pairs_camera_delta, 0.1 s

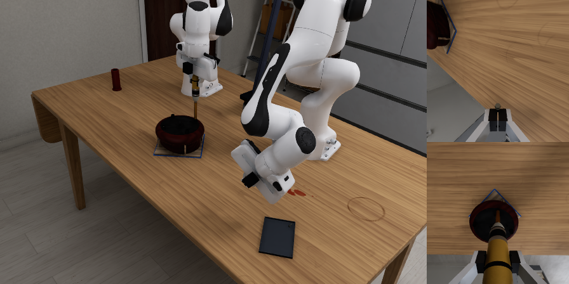R -66 -228 1487, -5 85 52, 66 42 -62, 29. L 104 122 1220, -48 46 75, 62 78 -8, 2. Camera 859, 3 -85 -53

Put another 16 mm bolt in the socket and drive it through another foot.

R: position x=+0 y=+5 z=+4 rotation rx=-0.4 ry=+0.2 rz=-0.2 grip=-29 | L: position x=-16 y=-32 z=+28 rotation rx=+16.4 ry=-8.5 rz=-9.1 grip=-2
